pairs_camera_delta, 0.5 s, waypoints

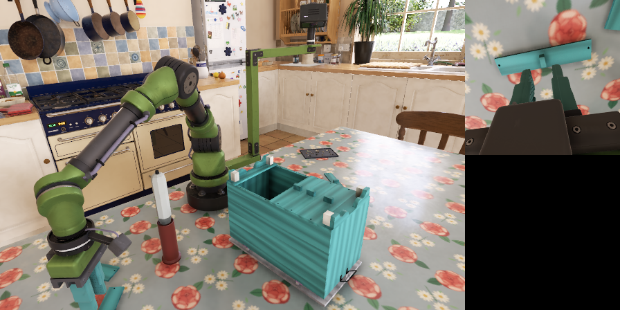R -261 264 518, 5 92 38, 1 -38 92, 26. Camera 500, -5 -92 -39

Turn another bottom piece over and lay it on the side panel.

position x=+3 y=+35 z=+16 rotation rx=-0.1 ry=-1.7 rz=-0.8
